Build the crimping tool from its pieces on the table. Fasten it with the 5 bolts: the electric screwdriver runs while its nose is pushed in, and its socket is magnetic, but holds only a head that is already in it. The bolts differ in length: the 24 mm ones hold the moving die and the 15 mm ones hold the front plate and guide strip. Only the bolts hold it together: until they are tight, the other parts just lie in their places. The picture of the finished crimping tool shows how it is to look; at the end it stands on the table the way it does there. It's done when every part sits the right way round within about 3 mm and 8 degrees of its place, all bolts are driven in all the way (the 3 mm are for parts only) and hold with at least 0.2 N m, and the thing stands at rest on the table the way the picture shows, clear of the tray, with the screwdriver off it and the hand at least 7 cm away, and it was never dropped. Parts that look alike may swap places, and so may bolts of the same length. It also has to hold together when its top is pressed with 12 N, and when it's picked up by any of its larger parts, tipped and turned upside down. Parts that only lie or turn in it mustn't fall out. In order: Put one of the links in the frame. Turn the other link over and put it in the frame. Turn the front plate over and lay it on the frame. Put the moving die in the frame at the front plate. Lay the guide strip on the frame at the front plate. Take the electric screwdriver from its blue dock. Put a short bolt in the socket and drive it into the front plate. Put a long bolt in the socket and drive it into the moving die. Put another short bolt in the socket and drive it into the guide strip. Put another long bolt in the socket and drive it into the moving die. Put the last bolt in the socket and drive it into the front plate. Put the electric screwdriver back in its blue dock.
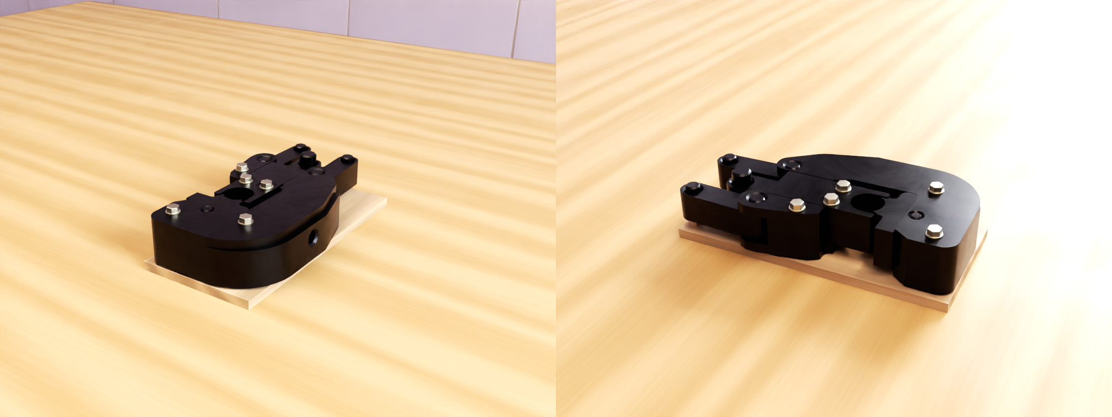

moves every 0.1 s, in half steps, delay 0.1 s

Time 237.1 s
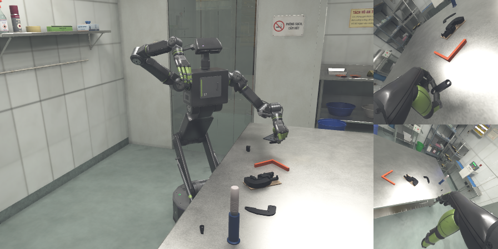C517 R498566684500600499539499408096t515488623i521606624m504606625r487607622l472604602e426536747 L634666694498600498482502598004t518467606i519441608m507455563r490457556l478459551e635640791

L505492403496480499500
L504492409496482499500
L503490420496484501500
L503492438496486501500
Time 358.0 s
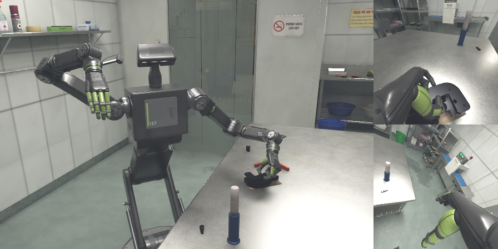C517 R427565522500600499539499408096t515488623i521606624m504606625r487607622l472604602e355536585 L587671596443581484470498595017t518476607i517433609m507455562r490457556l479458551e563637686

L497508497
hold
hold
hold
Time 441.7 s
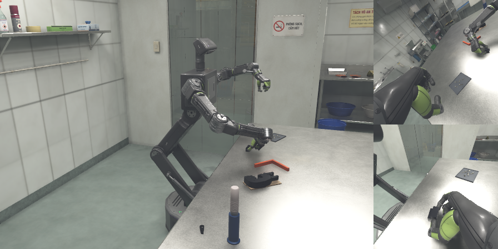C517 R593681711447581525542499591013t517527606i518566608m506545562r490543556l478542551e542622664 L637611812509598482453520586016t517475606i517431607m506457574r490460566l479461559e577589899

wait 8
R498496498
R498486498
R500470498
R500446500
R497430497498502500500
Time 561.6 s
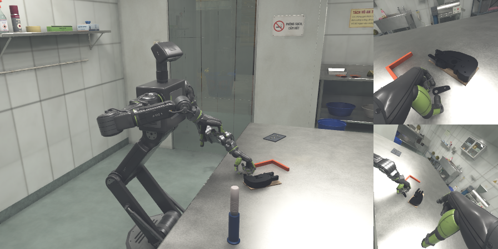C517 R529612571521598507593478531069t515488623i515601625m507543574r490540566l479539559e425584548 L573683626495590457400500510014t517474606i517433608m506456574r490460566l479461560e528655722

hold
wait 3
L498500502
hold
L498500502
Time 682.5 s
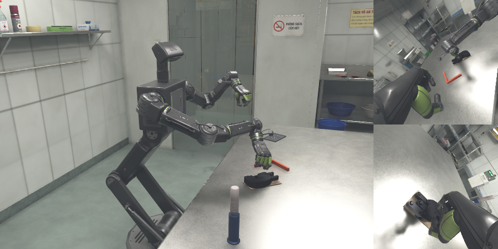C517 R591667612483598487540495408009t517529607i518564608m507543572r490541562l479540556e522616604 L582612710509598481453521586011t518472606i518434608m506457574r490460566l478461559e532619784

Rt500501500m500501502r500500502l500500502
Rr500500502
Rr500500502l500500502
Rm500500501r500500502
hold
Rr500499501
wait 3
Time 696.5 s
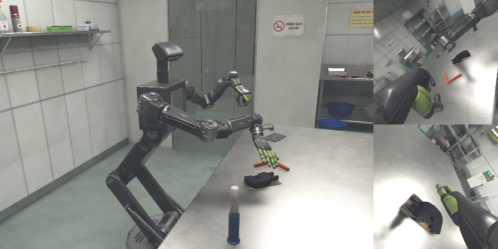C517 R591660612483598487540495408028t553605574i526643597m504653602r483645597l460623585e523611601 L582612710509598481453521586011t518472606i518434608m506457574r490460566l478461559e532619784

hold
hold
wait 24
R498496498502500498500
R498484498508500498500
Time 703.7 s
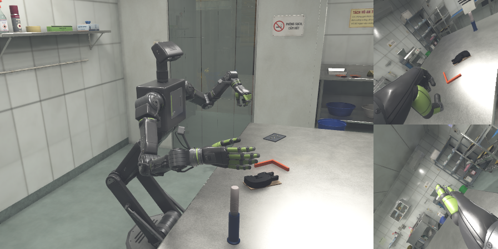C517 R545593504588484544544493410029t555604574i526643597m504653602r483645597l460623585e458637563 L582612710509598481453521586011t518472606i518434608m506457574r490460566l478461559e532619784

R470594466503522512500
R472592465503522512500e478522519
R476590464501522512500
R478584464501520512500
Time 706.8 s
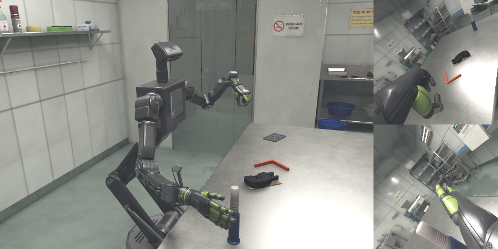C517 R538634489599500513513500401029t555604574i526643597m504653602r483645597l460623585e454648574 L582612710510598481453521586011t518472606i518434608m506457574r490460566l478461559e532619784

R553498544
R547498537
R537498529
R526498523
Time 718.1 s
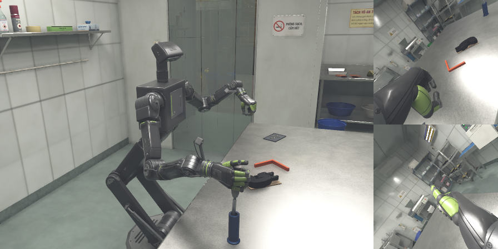C517 R555608502599499513513500401000t565595580i522556584m505552583r488551582l470555582e464645572 L595633719507599487441514580000t518464604i519444605m507457571r490460563l479461557e526626783

R506412544503484505500r500499498 L546574533507486503500m500500502r500500502l500500502
R513434575504476507500t497502500i500499499m500499498 L546574533507486503500r500499503
R517448593506472507500t495503499i500499499 L547574535507486503500t500502501r500500502
R517456597507470505500t495503499i500499499r500499499l500499499 L546572533505486503500i500499500m500500502r500500502l500500502
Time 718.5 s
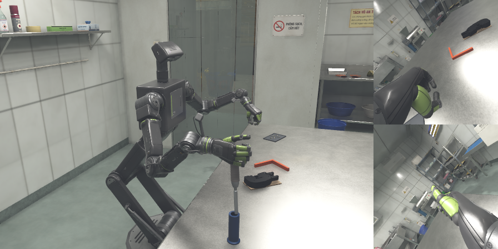C517 R557591513597502525525503403000t564596580i522555583m505552581r488550580l470555582e466640567 L606650727504600493433508574003t517466606i518440608m507457572r490459565l479461558e526630780

R517456595507470505500i500499499m500499499 L541568530505486503500
R493512467498510498500t497501499i500499499m500499499r500499499 L483472489500504498500
Ri500499499m500499498
Rt497501499i500499499r500499499
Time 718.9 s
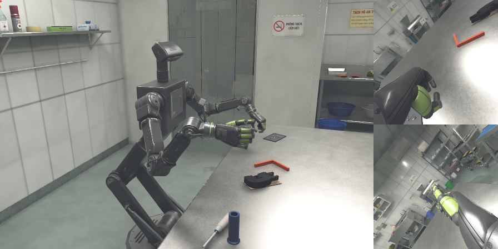C517 R559589518596503529529505404000t558599579i522554582m505550580r488549579l470554581e466640567 L609653729504600494431507572004t518467606i518439608m507457574r490460566l479461560e527630780

Rt497501499i500499499
R500500502t497501499i500499499m500500499r500500499
Ri500499499m500500499r500500499
Ri500499499m500500499
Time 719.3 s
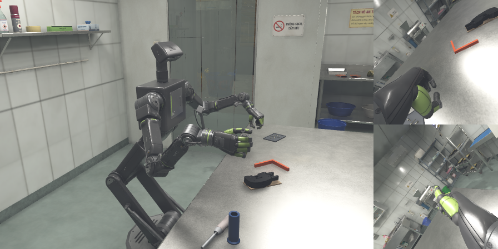C517 R558590517596503529529505404000t555600578i522552581m505550578r488548578l470554581e466640567 L608653728504600494431507573004t518467606i518439608m507457574r490460566l479461560e527630780

Ri500499499m500500499r500500499
Ri500499499m500500499
Ri500499499m500500499r500500499
Ri500499499m500500499r500500499
Ri500499499m500500499
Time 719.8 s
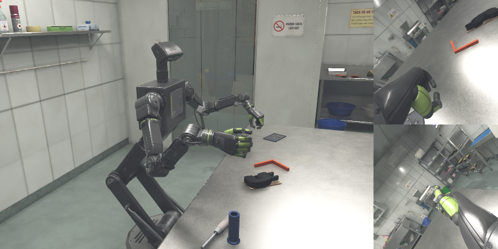C517 R558590517596503529529505404000t554600577i522550579m505550576r488548576l470554581e466640567 L608653728504600494432507573004t518467606i518439608m507457574r490460566l479461560e527630780

Ri500499499m500500499r500500499
Ri500499499m500500499
Ri500499499m500500499r500500499
Ri500500499m500500499
Ri500500499m500500499r500500499
Ri500500499m500500499
Ri500500499m500500499r500500499
Ri500500499m500500499r500500499
Ri500500499m500500499
Ri500500499m500500499r500500499
Ri500500499m500500499
Ri500500499m500500499r500500499
Ri500500499m500500499r500500499
Ri500500499m500500499
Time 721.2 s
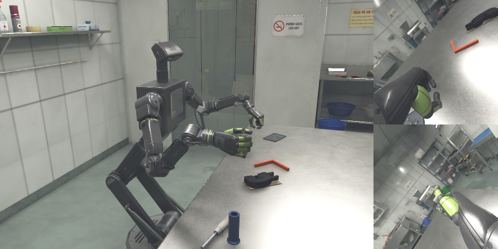C517 R558590517596503529529505404000t554600577i522550574m505550571r488548572l470554581e466640567 L608653728504600494432507573004t518467606i518439608m507457574r490460566l479461560e527630780

Ri500500499m500500499r500500499
Ri500500499m500500499r500500499
Ri500500499m500500499
Ri500500499m500500499r500500499
Ri500500499m500500499r500500499
Ri500500499m500500499
Ri500500499m500500499r500500499
Ri500500499m500500499r500500499
Ri500500499m500500499
Ri500500499m500500499r500500499
Ri500500499m500500499r500500499
Ri500500499m500500499
Ri500500499m500500499r500500499
Ri500500499m500500499r500500499
Ri500500499m500500499
Ri500500499m500500499r500500499
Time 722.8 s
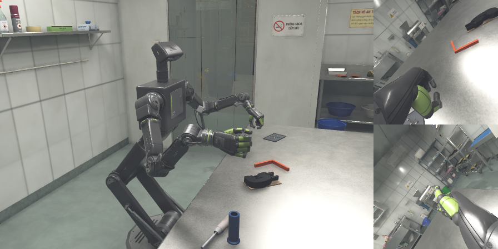C517 R558590517596503529529505404000t554600577i522550569m505551567r488548568l470554581e466640567 L608653728504600494432507573004t518467606i518439608m507457574r490460566l479461560e527630780

Ri500500499m500500499r500500499
Ri500500499m500500499
Ri500500499m500500499r500500499
Ri500500499m500500499r500500499
Ri500500499m500500499
Ri500500499m500500499r500500499
Ri500500499m500500499
Rm500500499r500500499
Ri500500499m500500499r500500499
Rm500500499
Ri500500499m500500499r500500499
Rm500500499
Ri500500499m500500499r500500499
Rm500500499
Ri500500499m500500499r500500499
Rm500500499
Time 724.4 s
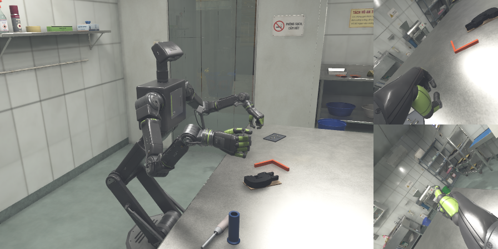C517 R558590517596503529529505404000t554600577i522550565m505549564r488548564l470554581e466640567 L608653728504600494432507573004t518467606i518439608m507457574r490460566l479461560e527630780

Ri500500499m500500499r500500499
Rm500500499
Ri500500499m500500499r500500499
Rm500500499
Ri500500499m500500499r500500499
Rm500500499
Rm500500499r500500499
Ri500500499m500500499
Rm500500499
Rm500500499r500500499
Ri500500499m500500499
Rm500500499
Rm500500499r500500499
Rm500500499
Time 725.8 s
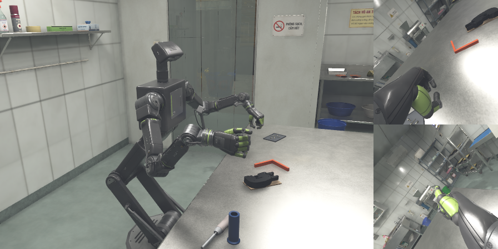C517 R558590517596503529529505404000t554600577i523549562m505547561r488548561l470554581e466640567 L608653728504600494432507573004t518467606i518439608m507457574r490460566l479461560e527630780

Ri501500499m500500499
Rm500500499r500500499
Rm500500499
Ri500500499m500500499
Rr500500499
Rm500500499
Ri500500499
Rm500500499
Rr500500499
Ri500500499m500500499
hold
Rm500500499
Ri500500499r500500499
Rm500500499
hold
Ri500500499m500500499
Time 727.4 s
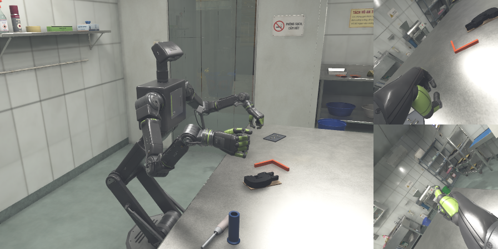C517 R558590517596503529529505404000t554600577i523548560m505546559r488546559l470554581e466640567 L608653728504600494432507573004t518467606i518439608m507457574r490460566l479461560e527630780

Rr500500499
Rm500500499
Ri500500499
Rm500500499
Rr500500499
Ri500500499m500500499
hold
hold
Ri500500499m500500499r500500499
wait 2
Ri500500499m500500499
Rr500500499
hold
Ri500500499m500500499
hold
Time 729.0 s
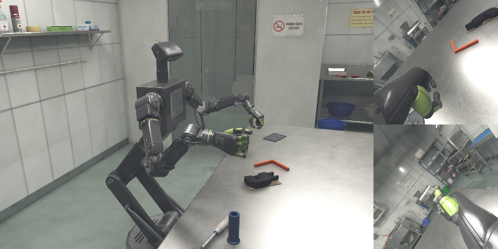C517 R558590517596503529529505404000t554600577i523546558m505545556r488545557l470554581e466640567 L608653728504600494432507573004t518467606i518439608m507457574r490460566l479461560e527630780

Rr500500499
Ri500500499m500501499
hold
hold
Ri500500499r500500499
Rm500501499
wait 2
Rr500500499
Rm500501499
hold
R498500498 L500500502
R495510487498504498500r500500499 L508514507500498500500
R492524473498508498500m500501499 L517532511500494502500
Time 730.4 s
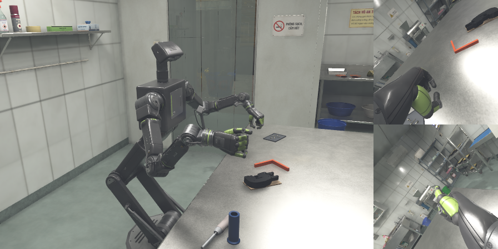C517 R558590516596503528528505404000t554600577i523546556m505545555r488544555l470554581e466640568 L608654728504600494431507572004t518467606i518439608m507457574r490460566l479461560e527631779

R490538463498512498500 L526550517502492502500
R488540456495516497500 L531556520504492501500
R489526451495518495500r500500499 L526548517502492502500
R492502463497514497500m500501499 L519532512502494502500
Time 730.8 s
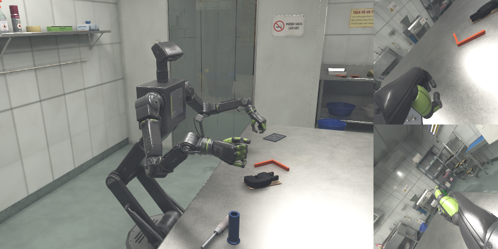C517 R556597509598502521520502402000t554600577i523546556m505545554r488544555l470554581e465642570 L613663731503600496428505569004t518467606i518439608m507457574r490460566l479461560e528633777

R502472510500496500500 L510516506502496500500
R513452557505480505500
R517446584506474507500r500500499 L496498501
R517450595506472507500m500501499
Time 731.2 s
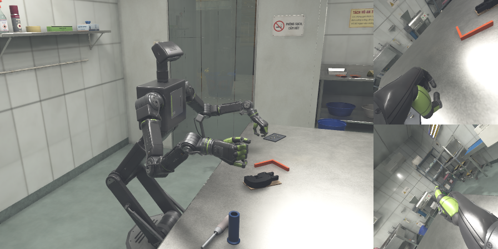C517 R558592512597502524524503403000t554600577i523546556m505545554r488544554l470554581e466640568 L616668733502600497426503567004t518467606i518439608m507457574r490460566l479461560e529634775

R515456597508470507500
R517456597508468507500
R519456594506468507500r500500499
R519456594506470507500m500501499
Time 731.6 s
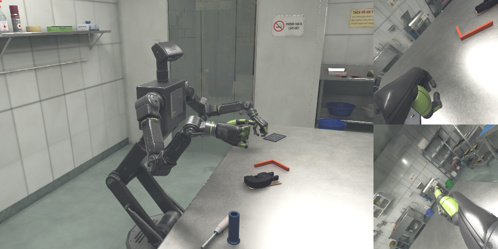C517 R562583534589505545544510411000t554600577i523546556m505544554r488543553l470554581e469636565 L616668733502600497426504567004t518467606i518439608m507457574r490460566l479461560e529634775

R517456597506470507500
R517456597508470507500
R517454597508470507500
R521456596507470505500r500500499
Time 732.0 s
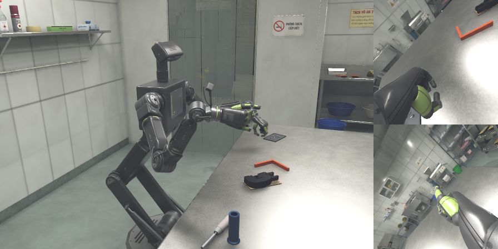C517 R566574556577507564562517423000t554600577i523546556m505544553r488543553l470554581e477630563 L616668733502600497426504567004t518467606i518439608m507457574r490460566l479461560e529634775

R525464593507472503500
R531476592507478503500
R543490593508486498500
R551500593508492492500
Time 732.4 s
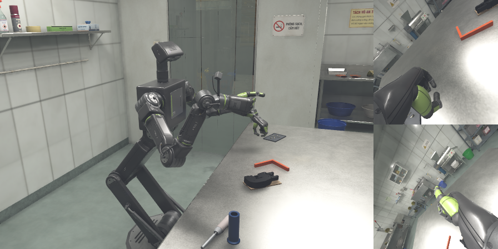C517 R572567577564505577574522437000t554600577i523546556m505544553r488543552l470554581e487627566 L616668733502600497426504567004t518467606i518439608m507457574r490460566l479461560e529634775

R555504590510494490500r499500499
R555504588510496492500
R555502588510496492500
R555502588510496490500
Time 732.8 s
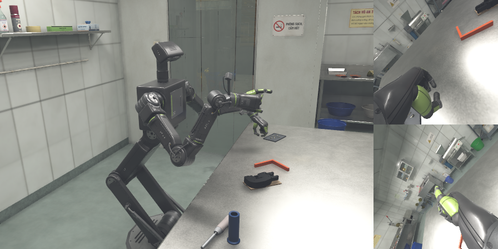C517 R584568597560496580578522442000t554600577i523546556m505544553r487543551l470554581e497631577 L616668733502600497426504567004t518467606i518439608m507457574r490460566l479461560e528634775

R553506591510496490500r500501499
R553506591510496492500e528506541
R550504587509496494500e517490511
R542504577508496492500e514484499
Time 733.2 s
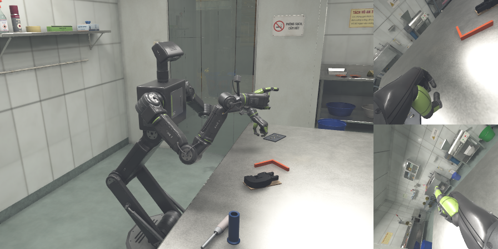C517 R596569617557486581582520446000t554600577i523546556m505544553r487543551l470554581e503632586 L616668733502600497426504567004t518467606i518439608m507457574r490460566l479461560e528634775

R531506559507498494500e512486497
R523506538505500497500e510488500
R510500516
hold
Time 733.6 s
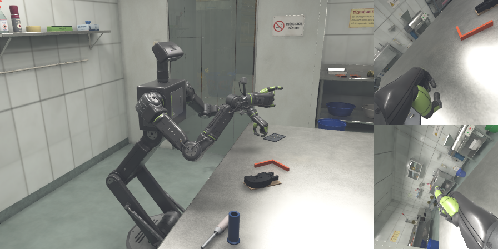C517 R603570629555480581583520448000t554600577i523546556m505544553r487543551l470554581e505630586 L616668733502600497426504567004t518467606i518439608m507457574r490460566l479461560e528634775

hold
hold
R498498498
hold
B501504500
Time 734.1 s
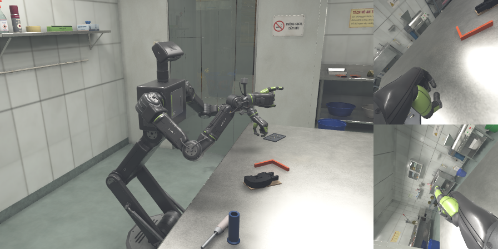C517 R603570629555480581583520448000t554600577i523546556m505544553r487543551l470554581e505630586 L616668733502600497426504567004t518467606i518439608m507457574r490460566l479461560e528634775

B505514500
B509526500
B513538501
B516547501
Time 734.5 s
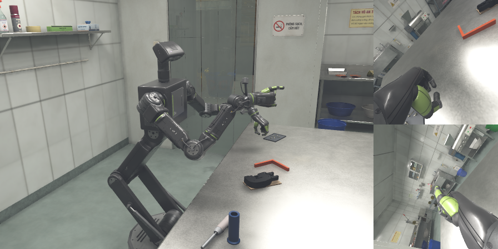C517 R608570634555480581583520448000t554600577i523546556m505544553r487543551l470554581e512630595 L621667738502600497426503567004t518467606i518439608m507457574r490460566l479461560e535634783

B517552501
B517551500
B516547500
B513539501
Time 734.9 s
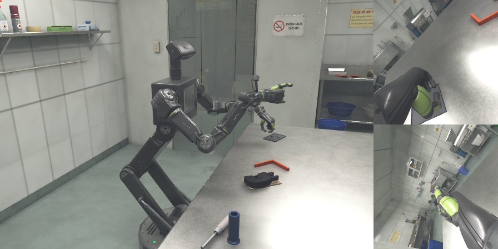C517 R624570654555481581583520448000t554600577i523546556m505544553r487543551l470554581e527630612 L636668758502600497426504567004t518467606i518439608m507457574r490460566l479461560e550634801

B510528501
B506515500
hold
hold
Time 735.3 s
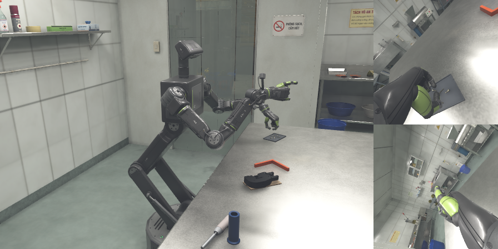C517 R631570662555480581583520448000t554600577i523546556m505544553r487543551l470554581e532630618 L643668766502600497425504567004t518467606i518439608m507457574r490460566l479461560e555634808

hold
hold
hold
hold
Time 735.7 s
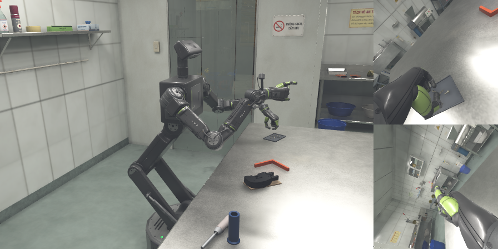C517 R630570661555480581583520449000t554600577i523546556m505544553r487543551l470554581e532630618 L642668765502600497426504567004t518467606i518439608m507457574r490460566l479461560e555634807

hold
hold
hold
hold
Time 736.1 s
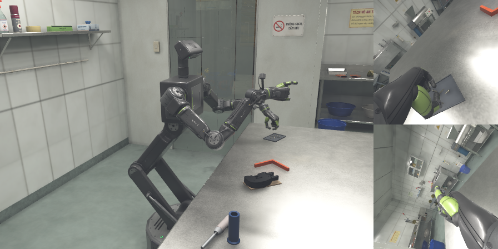C517 R631570661555480581583520449000t554600577i523546556m505544553r487543551l470554581e532630618 L643668765502600497426504567004t518467606i518439608m507457574r490460566l479461560e555634807

hold
hold
hold
hold
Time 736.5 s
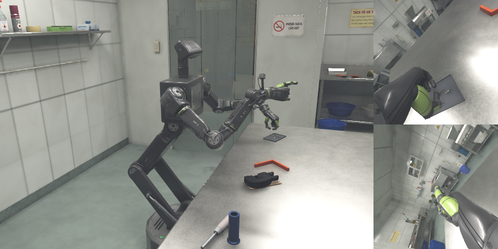C517 R631570662555480581583520449000t554600577i523546556m505544553r487543551l470554581e532630618 L643668766502600497425504567004t518467606i518439608m507457574r490460566l479461560e555634807

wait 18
L497506497
L496520493500496500500
L497536488500494500500
L497546488
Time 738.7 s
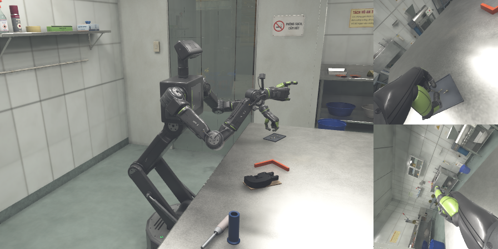C517 R631570662555480581583520449000t554600577i523546556m505544553r487543551l470554581e532630618 L643673764502600497424503565004t518467606i518439608m507457574r490460566l479461560e554636806

L498544492502496500500
L499534494
L499524496
L498520498
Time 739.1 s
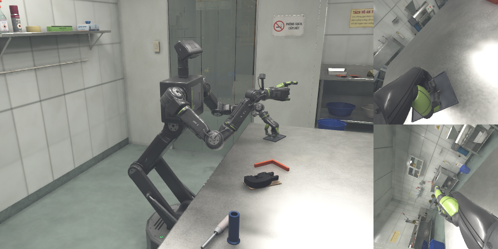C517 R631570662555480581583520449000t554600577i523546556m505544553r487543551l470554581e532630618 L643680763502600498423503564004t518467606i518439608m507457574r490460566l479461560e553638804

L498512498
hold
L498498500
hold
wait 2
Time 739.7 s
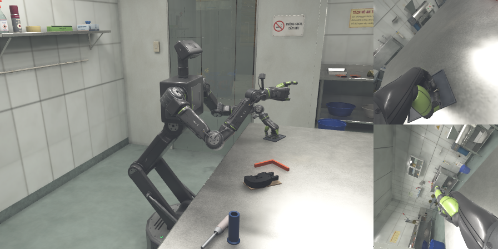C517 R631570662555480581583520449000t554600577i523546556m505544553r487543551l470554581e532630618 L643683763502600498423503564004t518467606i518439608m507457574r490460566l479461560e553639803

hold
L498500498
L498502498
L498504498
L498504498
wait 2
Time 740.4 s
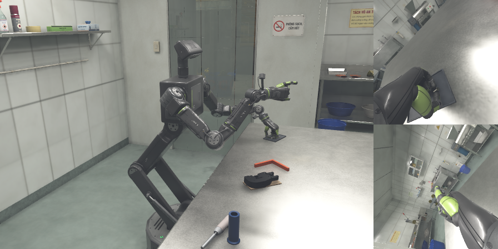C517 R630570661555480581583520449000t554600577i523546556m505544553r487543551l470554581e532630618 L643684763502600498423503563004t518467606i518439608m507457574r490460566l479461560e553639803

hold
L498504498
Lt500500501
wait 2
Lt500497501i500502501
Lt500498499i500502499l500500499
Lt500496498i500504498m500500498r500500497l500500498
Lt501494497i501506497m500500497l500500497
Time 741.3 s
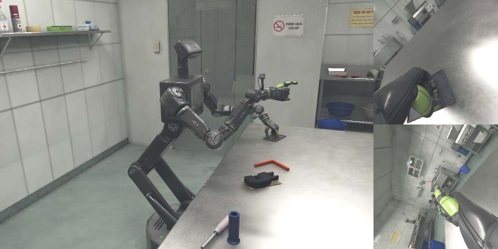C517 R631570662555480581583520449000t554600577i523546556m505544553r487543551l470554581e532630618 L643684763502600498423503563000t518464605i518441607m507457574r490460566l479461559e553639803

Lm500500497r500500497
Lm500500497r500500497l501500497
L496500501m500500497r500500497
Li500503500m500500497r500500497l501499498
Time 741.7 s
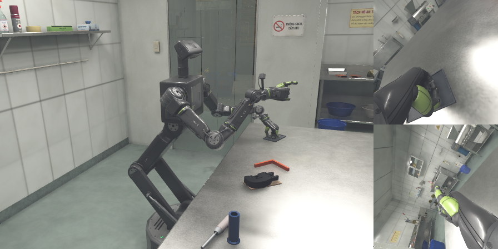C517 R631570662555480581583520449000t554600577i523546556m505544553r487543551l470554581e532630618 L643684763502600497423503564000t518460604i519445605m507457570r490460561l479461556e553639803

Lt500497500m500500497r500500497l500500498
Lt500497499m500500497l500500498
L496502499500500500500t500496499i501504499m500500497r500499497l500500498
Lm500500497l500499498
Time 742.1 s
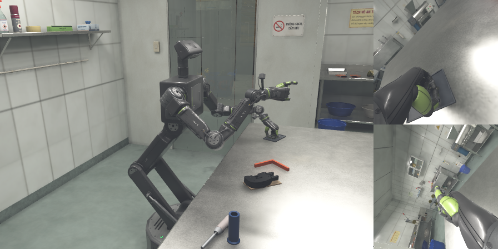C517 R631570661555480581583520449000t554600577i523546556m505544553r487543551l470554581e532630618 L643684763502600497423504563000t518460604i519445606m507457566r490460558l479460553e553639803

Lm500499498
Lm500499498r499499499l500499499
L496502499l500499499
Lm500499499r499499499
L496496499r500499499
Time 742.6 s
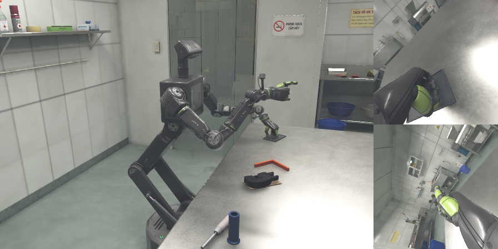C517 R631570662555480581583520449000t554600577i523546556m505544553r487543551l470554581e532630618 L643684763502600497423504563000t518460604i520445606m507456563r490458557l478459551e553639803

L496490499i500505498r500498499
L498478500t500496498
L498470500
L498466498t500495498
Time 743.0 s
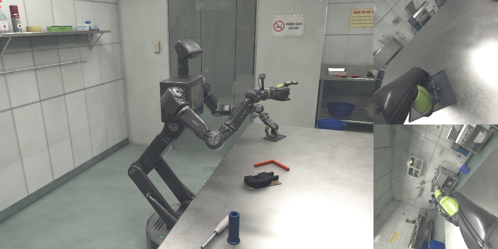C517 R631570662555480581583520449000t554600577i523546556m505544553r487543551l470554581e532630618 L643681763502600497423503564000t518460605i519446606m507455563r490457556l478458551e553638804

L498468498
L498478500
hold
hold
